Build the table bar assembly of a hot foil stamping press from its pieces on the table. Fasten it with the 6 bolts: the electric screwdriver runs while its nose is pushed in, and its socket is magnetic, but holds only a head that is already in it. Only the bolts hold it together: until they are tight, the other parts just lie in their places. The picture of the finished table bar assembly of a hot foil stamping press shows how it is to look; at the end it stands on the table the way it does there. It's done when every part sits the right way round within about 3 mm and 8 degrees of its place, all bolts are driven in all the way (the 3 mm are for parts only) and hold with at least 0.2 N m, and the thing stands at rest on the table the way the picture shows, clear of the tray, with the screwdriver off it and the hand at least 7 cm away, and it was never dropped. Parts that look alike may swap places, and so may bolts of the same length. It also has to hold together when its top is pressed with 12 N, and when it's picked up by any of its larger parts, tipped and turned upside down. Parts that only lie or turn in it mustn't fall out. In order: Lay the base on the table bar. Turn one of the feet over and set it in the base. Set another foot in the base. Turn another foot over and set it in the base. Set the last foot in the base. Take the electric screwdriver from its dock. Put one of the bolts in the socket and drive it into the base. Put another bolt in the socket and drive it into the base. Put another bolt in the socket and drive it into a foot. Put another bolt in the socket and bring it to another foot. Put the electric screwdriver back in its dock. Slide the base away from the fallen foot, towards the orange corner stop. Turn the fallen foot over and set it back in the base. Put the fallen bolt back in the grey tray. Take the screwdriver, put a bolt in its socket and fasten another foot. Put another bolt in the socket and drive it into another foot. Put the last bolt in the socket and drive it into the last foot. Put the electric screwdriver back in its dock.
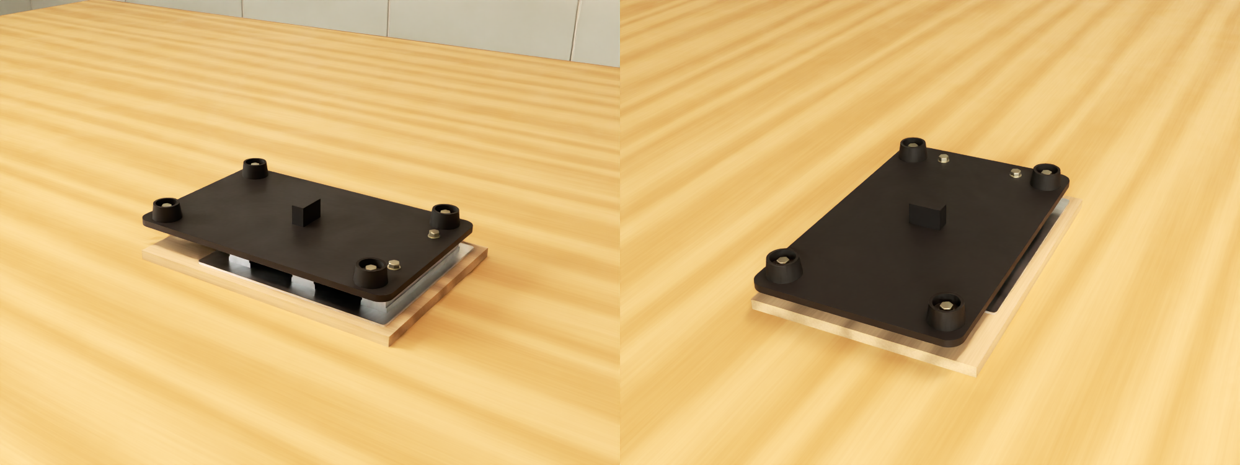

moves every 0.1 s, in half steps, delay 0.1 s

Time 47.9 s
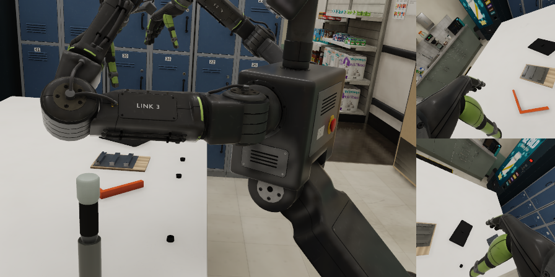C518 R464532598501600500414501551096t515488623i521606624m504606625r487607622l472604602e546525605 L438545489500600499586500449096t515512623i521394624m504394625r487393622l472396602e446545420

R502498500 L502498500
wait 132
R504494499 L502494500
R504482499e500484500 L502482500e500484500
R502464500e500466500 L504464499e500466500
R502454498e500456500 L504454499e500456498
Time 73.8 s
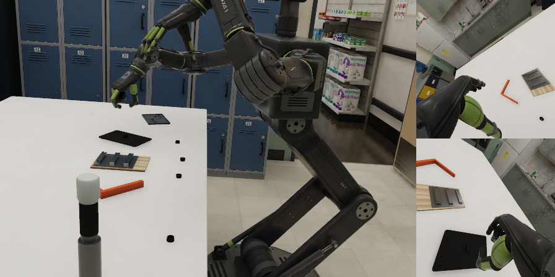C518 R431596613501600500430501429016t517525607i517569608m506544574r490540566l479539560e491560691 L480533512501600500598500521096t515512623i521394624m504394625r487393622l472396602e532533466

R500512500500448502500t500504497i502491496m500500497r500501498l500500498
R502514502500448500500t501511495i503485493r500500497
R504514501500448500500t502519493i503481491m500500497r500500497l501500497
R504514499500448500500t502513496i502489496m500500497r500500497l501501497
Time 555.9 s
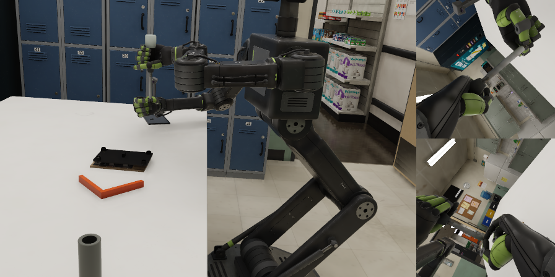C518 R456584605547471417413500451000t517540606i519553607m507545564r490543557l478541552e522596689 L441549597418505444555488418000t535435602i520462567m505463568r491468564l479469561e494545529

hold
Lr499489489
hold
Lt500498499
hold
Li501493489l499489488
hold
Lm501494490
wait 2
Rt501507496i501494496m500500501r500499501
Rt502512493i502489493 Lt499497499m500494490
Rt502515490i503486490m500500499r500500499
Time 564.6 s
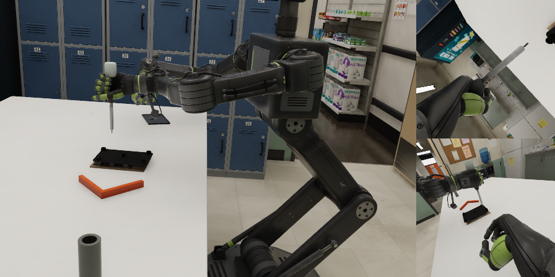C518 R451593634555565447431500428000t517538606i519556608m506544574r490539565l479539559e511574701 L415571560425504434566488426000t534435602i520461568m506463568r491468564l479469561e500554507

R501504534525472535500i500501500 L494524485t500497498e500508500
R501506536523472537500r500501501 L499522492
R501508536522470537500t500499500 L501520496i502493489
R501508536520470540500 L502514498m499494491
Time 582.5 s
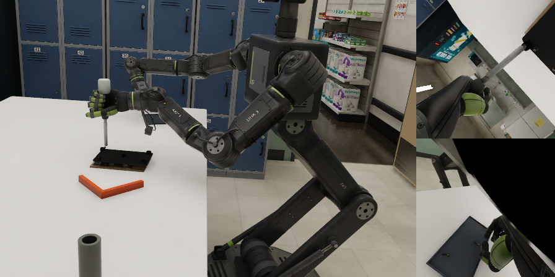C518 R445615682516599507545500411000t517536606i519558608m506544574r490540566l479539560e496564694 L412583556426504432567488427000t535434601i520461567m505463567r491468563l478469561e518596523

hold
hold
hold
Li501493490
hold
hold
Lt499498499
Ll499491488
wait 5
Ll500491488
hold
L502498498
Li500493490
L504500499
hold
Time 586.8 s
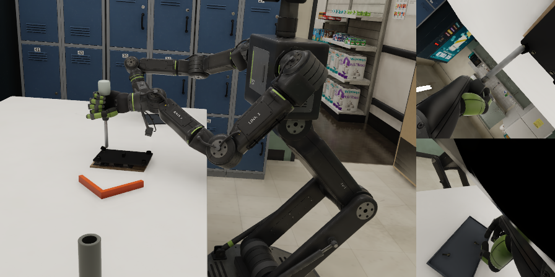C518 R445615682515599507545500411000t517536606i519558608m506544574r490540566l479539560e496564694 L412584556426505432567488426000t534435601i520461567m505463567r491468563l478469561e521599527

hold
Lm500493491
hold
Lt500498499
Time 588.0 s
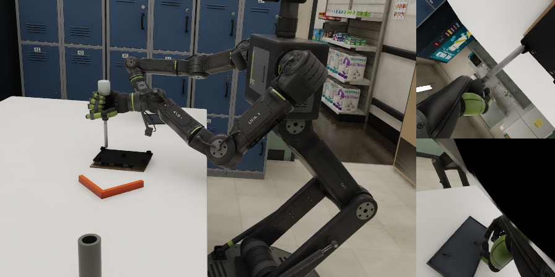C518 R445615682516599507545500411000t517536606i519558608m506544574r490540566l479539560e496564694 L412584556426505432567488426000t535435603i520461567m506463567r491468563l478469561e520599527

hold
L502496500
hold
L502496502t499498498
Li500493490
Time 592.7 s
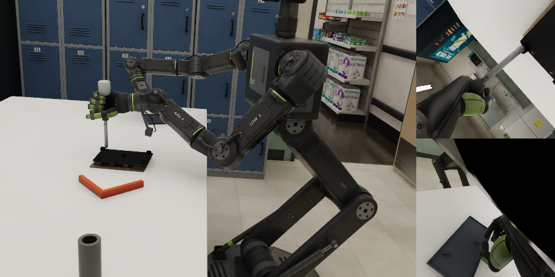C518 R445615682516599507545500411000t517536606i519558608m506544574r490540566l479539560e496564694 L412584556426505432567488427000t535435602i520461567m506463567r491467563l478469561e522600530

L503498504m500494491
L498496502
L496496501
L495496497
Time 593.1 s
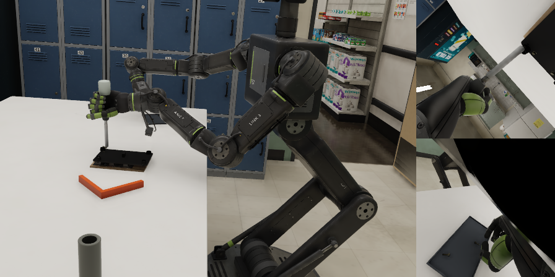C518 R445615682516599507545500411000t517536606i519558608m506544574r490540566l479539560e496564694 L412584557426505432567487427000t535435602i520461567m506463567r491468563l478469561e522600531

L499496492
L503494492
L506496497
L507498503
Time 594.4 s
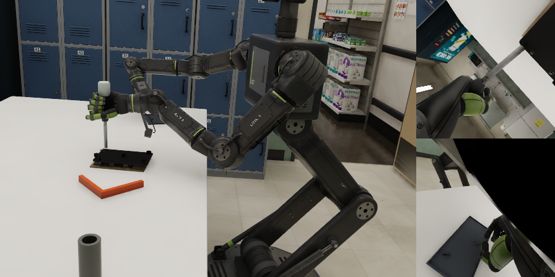C518 R445615682516598507545500411000t517536606i519558608m506544574r490540566l479539560e496564694 L412585556426504432567488426000t535435602i520461567m506463567r491467563l479469561e523601532

hold
hold
hold
Lt499498498
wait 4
Li500493490
Lt499498499
hold
hold
hold
L504500499t499498500i501493490l499491489
L506506499500500500500
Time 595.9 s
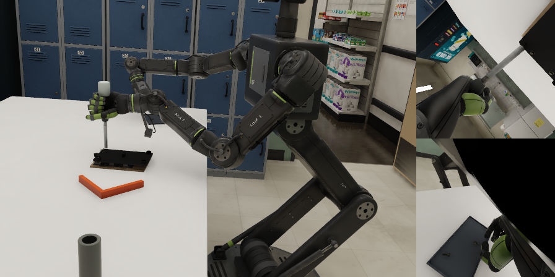C518 R445615682516598507545500411000t517536606i519558608m506544574r490540566l479539560e496564694 L412585556426504432567488427000t534435601i520461567m505463567r491467563l479469561e523601532

L506508499
L504508499500500502500
L504508499i502493490l500491488
L504508499500500500500t499498498
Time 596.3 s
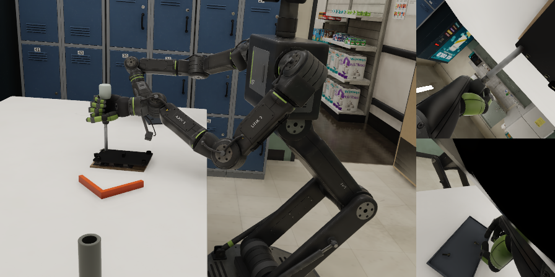C518 R445615682516599507545500411000t517536606i519558608m506544574r490540566l479539560e496564694 L412587556426502432567488427000t534435603i520461567m505463567r491467563l478469561e524602532

L502512498
hold
Lm499494490
hold
Lt499497498
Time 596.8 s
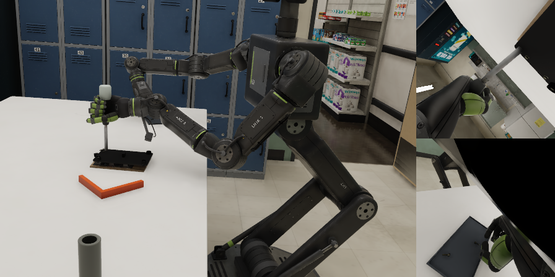C518 R445615682516599507545500411000t517536606i519558608m506544574r490540566l479539560e496564694 L412588556426503433567488426000t534435602i520461567m505463567r491467563l478469561e525602532

L504508497
Lm500494490
hold
Lm501494491
hold
L502508498
L500510498
L500508498i501493490
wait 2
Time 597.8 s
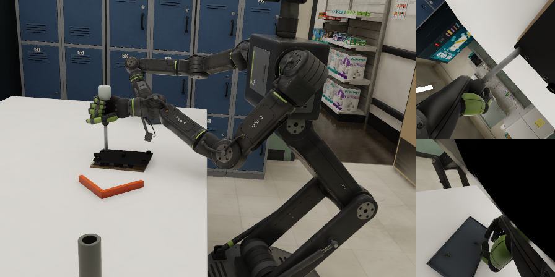C518 R445615682515599507545500411000t517536606i519558608m506544574r490540566l479539560e496564694 L412588556426504433567488426000t534435602i520461567m505463567r491467563l478469561e524602532

L502508498
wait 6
Lt500498498
hold
hold
L502510498
Lt499498499
L502508498
hold
Ll500491487
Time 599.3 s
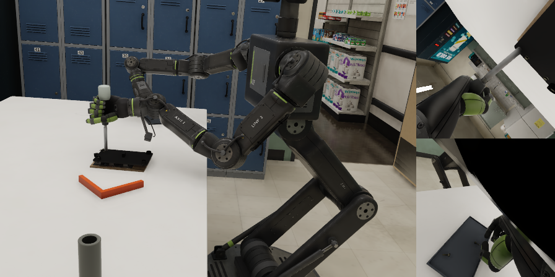C518 R445615682515599507545500411000t517536606i519558608m506544574r490540566l479539560e496564694 L412588556426504433566488426000t535434601i520461567m505463567r491467563l478469561e524602532

hold
L504508497t499498499
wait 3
Lt499498499
hold
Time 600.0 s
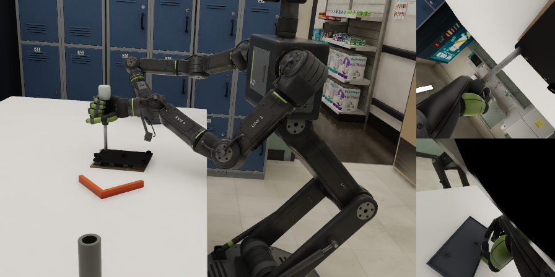C518 R445615682515599507545500411000t517536606i519558608m506544574r490540566l479539560e496564694 L412588556426504433567488426000t535435602i520461567m505463567r491467563l478469561e524602533

Lr500489490
L502510498
hold
Lr499489490
L504508497
hold
hold
Ll500491488
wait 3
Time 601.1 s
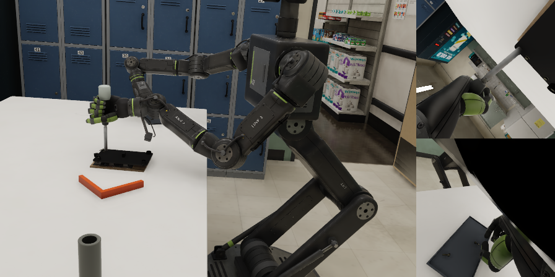C518 R445615682515599507545500411000t517536606i519558608m506544574r490540566l479539560e496564694 L412588556426504433567488426000t535435602i520461567m506463567r491467563l478469561e524602533

hold
Lm500493491r498489490
Le517512532
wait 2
Lt499498499l501491488
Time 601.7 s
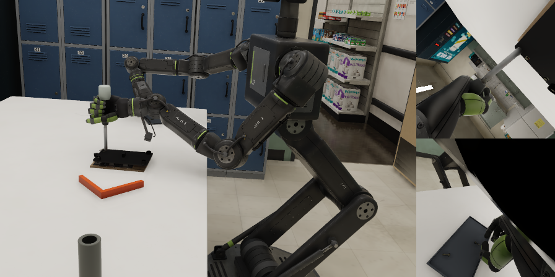C518 R445615682515599507545500411000t517536606i519558608m506544574r490540566l479539560e496564694 L412588556426504433567488426000t535435602i520461567m505463567r490468563l478469561e526603536

Lr499489490
hold
hold
Ll499489488
hold
hold
hold
hold
hold
L501510496
Li501493489
hold
Lr500489490
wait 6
Lr499489490
L504508497
Li501493490
Lt500497499
hold
hold
hold
Lt499497498r498489491
L503510495
hold
hold
Lt499497497
Lr499489490l499490487
hold
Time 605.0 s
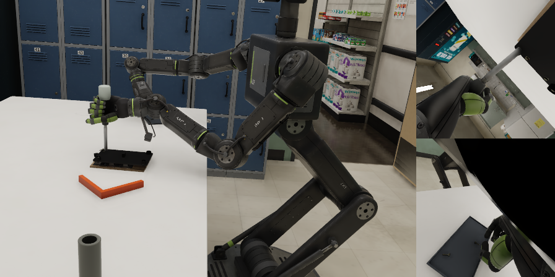C518 R445615682515599507545500411000t517536606i519558608m506544574r490540566l479539560e496564694 L412588556426504433567489426000t535434601i520461567m505463567r490467563l478469561e526603536

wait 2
Lt499498499e507504509
L502508498i502493490
L502504498r500489490e499500496
L504502497500500498500
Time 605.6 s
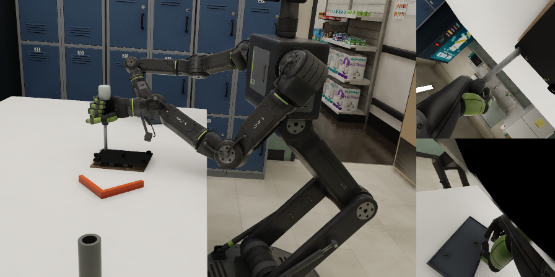C518 R445615682515599507545500411000t517536606i519558608m506544574r490540566l479539560e496564694 L412588556426504433567488426000t535434602i520461567m505463567r490467563l478469561e527604537

L503502495m501493491e494496485
L503500495500498498500t499498499
hold
L504502497500500500500
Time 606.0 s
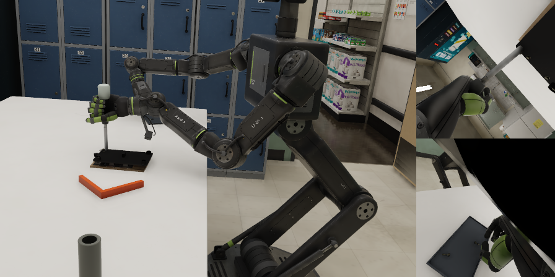C518 R445615682516599507545500411000t517536606i519558608m506544574r490540566l479539560e496564694 L412587556427505432567488427000t535435602i521461567m506463567r491467563l478469561e525603535

Li501493490
Lr499489490
hold
hold
hold
Lr498489490
Lm500494491l500489488
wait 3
Ll500490487
Li501493490l499490487
hold
Lr499489490
hold
hold
Lt499499499
hold
hold
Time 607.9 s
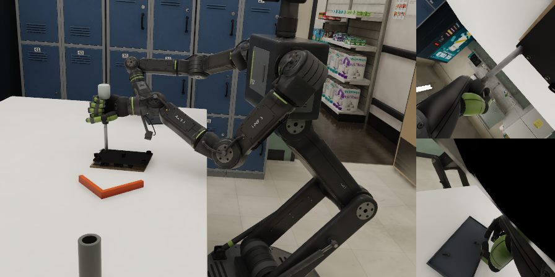C518 R445615682516599507545500411000t517536606i519558608m506544574r490540566l479539560e496564694 L412587556426505433567488426000t535435602i520461567m506463567r491467563l478469561e525603535

Lm500494491
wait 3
Lt499498499r500489490
hold
L501502496
L499500496
L499500494
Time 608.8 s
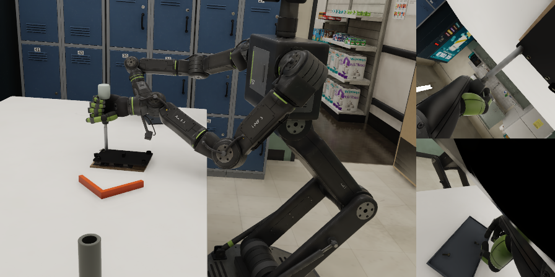C518 R445615682516599507545500411000t517536606i519558608m506544574r490540566l479539560e496564694 L412587556426505433567488426000t535435602i520461567m505463567r491467563l478469561e525603535

L501500494r499489490
L505498495
hold
L506498499
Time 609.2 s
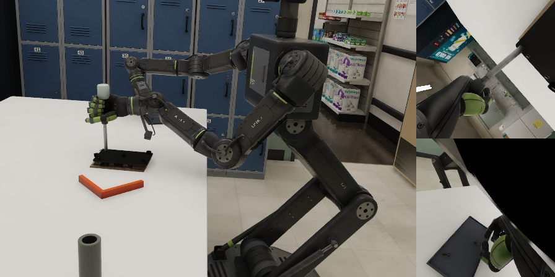C518 R445615682516599507545500411000t517536606i519558608m506544574r490540566l479539560e496564694 L412587556426506432567488426000t535435602i520461567m505463567r491467563l478469561e525603534

L504496501
L502496502
L500498502
L498496500t499497498r498489490
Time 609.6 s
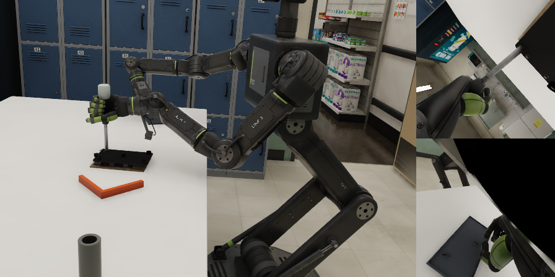C518 R445615682516599507545500411000t517536606i519558608m506544574r490540566l479539560e496564694 L412587556426505432567488426000t535435602i520461567m505463567r491467563l478469561e525603535

L498496498
L499496496
L503496493
L505498493
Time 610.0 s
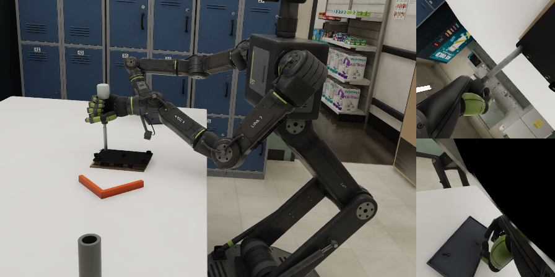C518 R445615682516598507545500411000t517536606i519558608m506544574r490540566l479539560e496564694 L411587556426505433567488426000t535435602i520461567m505463567r490467563l478469561e525602535

L506498497
L504498501
Lr499489490
hold
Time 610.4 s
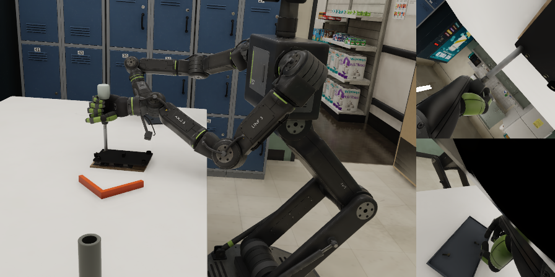C518 R445615682516599507545500411000t517536606i519558608m506544574r490540566l479539560e496564694 L412587555426505432567488426000t535435602i520461567m505463567r490467563l478469561e525603534

hold
hold
hold
Lt499498499
hold
hold
hold
Lr500489490
Ll500490487
hold
hold
hold
Lr499489490
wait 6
Lr498489490
hold
hold
hold
hold
hold
Lr499489490
L502496500
Ll499490488
Lt500498498
L504496501
hold
L502496502
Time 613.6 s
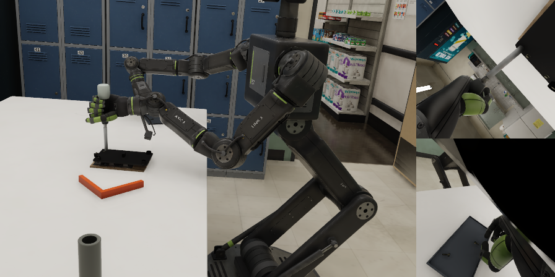C518 R445615682516599507545500411000t517536606i519558608m506544574r490540566l479539560e496564694 L412587556426505433567488426000t535434601i520461567m505463567r491467563l478469561e525603535

L500498502t499498499
L500498500
L499498496
L499498494r500489490
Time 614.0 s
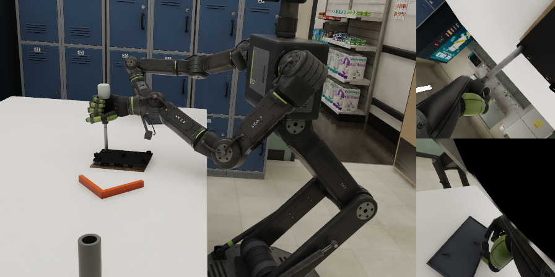C518 R445615682516599507545500411000t517536606i519558608m506544574r490540566l479539560e496564694 L412587557426505433567488426000t535434601i520461567m505463567r491467563l478469561e525602535

L501498494l500490487
L503498495t499498500
L507498495
L508498499r499489490
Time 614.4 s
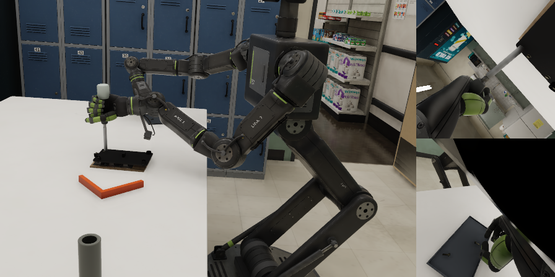C518 R445615682516598507545500411000t517536606i519558608m506544574r490540566l479539560e496564694 L411587556426505433567488426000t535435602i520461567m505463567r491467563l479469561e525602535

L507498503
Lt499498498
L500496500
L498498498
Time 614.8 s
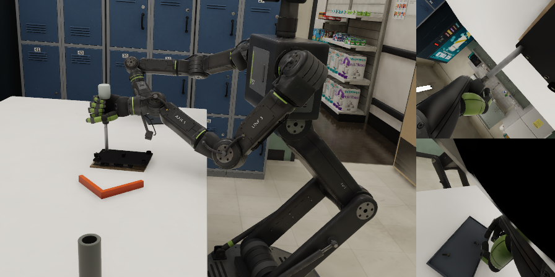C518 R445615682516599507545500411000t517536606i519558608m506544574r490540566l479539560e496564694 L412587556426505432567488426000t535435603i520461567m505463567r491467563l479469561e525603535

hold
L502496498
hold
Lr498489490
hold
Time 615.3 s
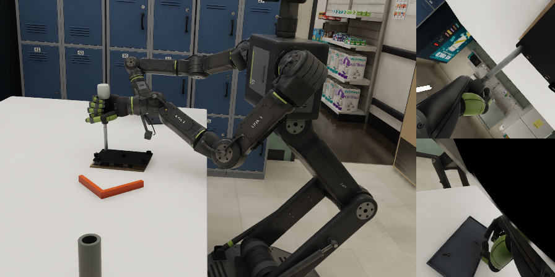C518 R445615682516599507545500411000t517536606i519558608m506544574r490540566l479539560e496564694 L412587556426505432567488426000t535435602i520461567m505463567r490467563l479469561e525602535

hold
Le504502512
hold
hold
Lm501494490
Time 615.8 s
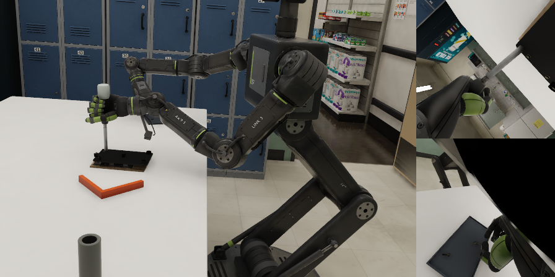C518 R445615682516599507545500411000t517536606i519558608m506544574r490540566l479539560e496564694 L412587556426505433567488426000t535435602i520461567m505463567r490467563l479469561e525603536

hold
Lr499489490
hold
Lt499498498
Ll499490488
Lm500494491
hold
hold
hold
Lt499498500
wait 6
Lt499497498r500489490
Ll500490487
L504500499500500500500
L506504499
L506508499500500500500
L504510497
L502510498498500500500r499489491
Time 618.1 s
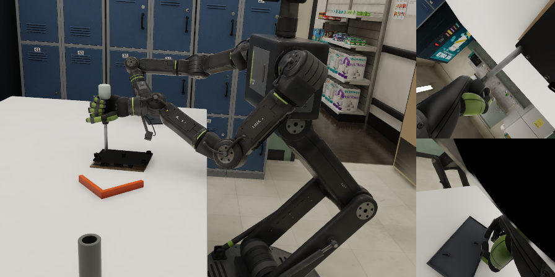C518 R445615682515599507545500411000t517536606i519558608m506544574r490540566l479539560e496564694 L412587556426504433567488426000t535435602i520461567m506463567r491467563l479469561e526603536

hold
hold
L504508497m500493491
Lr498489490
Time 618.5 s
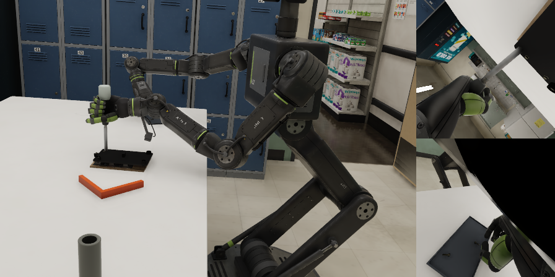C518 R445615682516599507545500411000t517536606i519558608m506544574r490540566l479539560e496564694 L412588556426503433567488426000t535435602i520461567m506463567r491467563l479469561e526603536

hold
Lt499497497
hold
L502508500l500490488
